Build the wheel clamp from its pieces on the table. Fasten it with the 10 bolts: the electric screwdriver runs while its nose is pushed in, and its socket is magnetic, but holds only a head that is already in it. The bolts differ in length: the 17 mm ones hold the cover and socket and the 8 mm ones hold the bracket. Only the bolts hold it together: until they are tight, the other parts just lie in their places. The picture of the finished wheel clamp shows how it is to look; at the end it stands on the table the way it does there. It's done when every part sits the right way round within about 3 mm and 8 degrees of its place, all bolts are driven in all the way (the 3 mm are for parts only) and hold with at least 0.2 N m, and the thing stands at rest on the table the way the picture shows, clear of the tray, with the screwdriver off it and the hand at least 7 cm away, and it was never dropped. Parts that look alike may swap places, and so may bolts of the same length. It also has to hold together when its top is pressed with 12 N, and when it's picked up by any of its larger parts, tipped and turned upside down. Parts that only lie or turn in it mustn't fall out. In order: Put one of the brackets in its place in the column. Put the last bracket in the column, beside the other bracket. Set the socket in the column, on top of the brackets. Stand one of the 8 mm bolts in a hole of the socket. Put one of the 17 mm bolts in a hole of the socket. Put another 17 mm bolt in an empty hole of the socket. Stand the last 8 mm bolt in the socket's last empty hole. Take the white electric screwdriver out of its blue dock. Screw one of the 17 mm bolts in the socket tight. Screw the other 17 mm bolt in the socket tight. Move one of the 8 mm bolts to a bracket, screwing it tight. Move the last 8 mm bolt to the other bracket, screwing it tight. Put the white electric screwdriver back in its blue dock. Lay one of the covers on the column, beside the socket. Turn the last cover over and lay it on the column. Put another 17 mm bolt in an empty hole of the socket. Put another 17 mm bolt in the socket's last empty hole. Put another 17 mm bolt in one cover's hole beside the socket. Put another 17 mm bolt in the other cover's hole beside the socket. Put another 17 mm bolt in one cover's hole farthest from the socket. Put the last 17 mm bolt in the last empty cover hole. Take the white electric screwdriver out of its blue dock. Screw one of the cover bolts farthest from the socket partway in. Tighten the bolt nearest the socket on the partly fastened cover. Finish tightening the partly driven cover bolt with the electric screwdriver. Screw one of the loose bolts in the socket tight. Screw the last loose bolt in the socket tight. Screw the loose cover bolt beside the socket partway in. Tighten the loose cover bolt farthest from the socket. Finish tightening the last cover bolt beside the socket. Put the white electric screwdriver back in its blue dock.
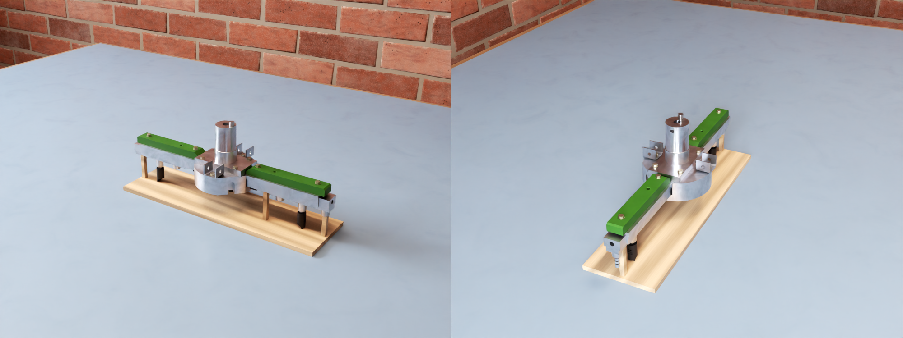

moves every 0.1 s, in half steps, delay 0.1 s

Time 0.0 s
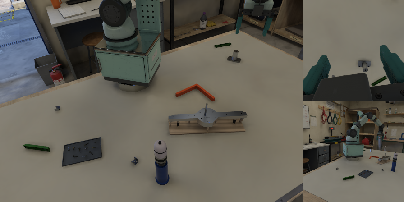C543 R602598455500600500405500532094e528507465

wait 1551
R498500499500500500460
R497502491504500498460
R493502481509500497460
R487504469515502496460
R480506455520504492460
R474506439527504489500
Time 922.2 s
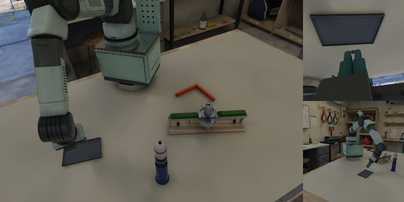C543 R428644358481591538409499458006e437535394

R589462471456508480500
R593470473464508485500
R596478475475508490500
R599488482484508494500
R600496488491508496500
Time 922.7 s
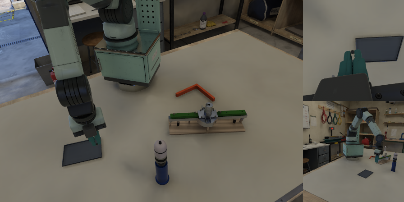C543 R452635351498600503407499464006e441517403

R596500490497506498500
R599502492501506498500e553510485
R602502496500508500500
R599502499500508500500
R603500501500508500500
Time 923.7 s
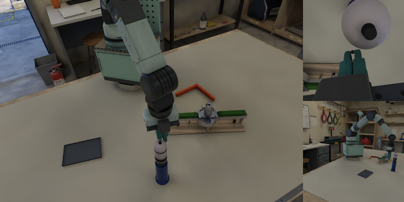C543 R507635351500600500402500478006e475519400

R599498525500508500500
R595500527500506500500e553514507
R594502532501506498500
R592502535498508499500
R594502536498508499500
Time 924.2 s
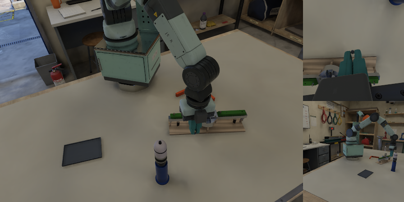C543 R534635359500600500401500485006e492522403

R595504542496506499500
R587506549491506499500
R582508553487508498500
R580508553481508499500
R582506557477506499500
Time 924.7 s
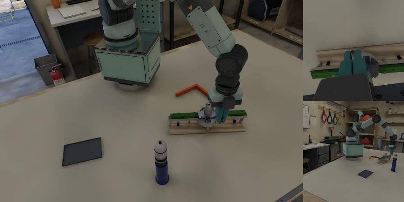C543 R559636372501600493400500492006e509523412

R579502558471506497500
R571504552469506499500
R562508551471506500500
R548512540474504499500
R535516531478502500500
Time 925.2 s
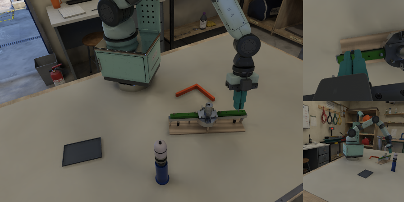C543 R579638387501595469400501498006e531523436

R524518518486502500500
R512518508493502500500
R505514503497500501500
R501512503
R500508500
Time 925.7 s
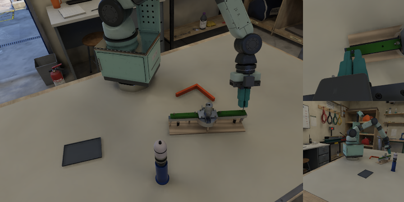C543 R584642392501591458400501500006e539529448

hold
hold
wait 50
R499502502
R499504502
R500504500
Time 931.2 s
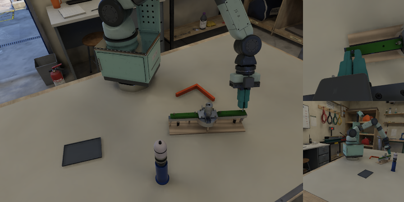C543 R584643392501591458400500499006e539529448

R500504500
hold
R500502500
R500502500
R500504500
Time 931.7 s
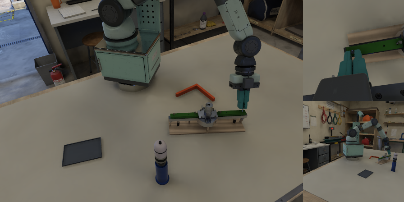C543 R584644392501591458400500499006e540530448

R500504500
R500504500
R500504500
R500506500
R500506500
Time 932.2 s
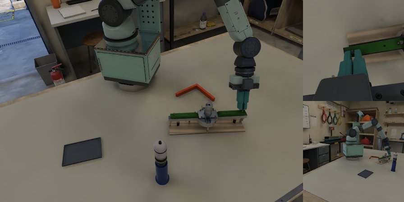C543 R584645392501591458400500499006e540531448

R500506500
hold
R500502500
hold
hold
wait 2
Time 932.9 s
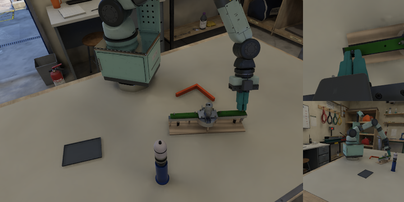C543 R584647392501591458400500499006e541532448

hold
hold
hold
hold
hold
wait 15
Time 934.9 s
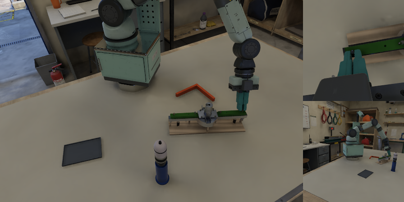C543 R584647392501591458400500499006e541532448

R500500500500500500515
R500500500500500500505
hold
hold
hold
hold
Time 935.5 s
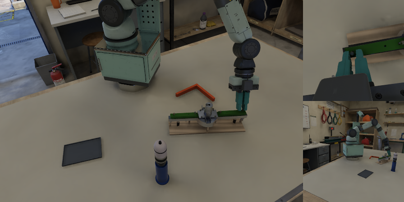C543 R584647392501591458400500499011e541532448

hold
hold
hold
hold
hold
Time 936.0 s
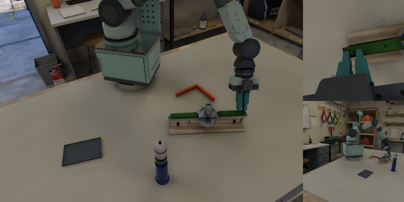C543 R584647392501591458400500499011e541532448

hold
hold
hold
hold
hold
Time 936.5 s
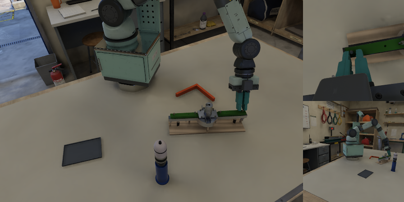C543 R584647392501591458400500499011e541532448

hold
hold
hold
hold
hold
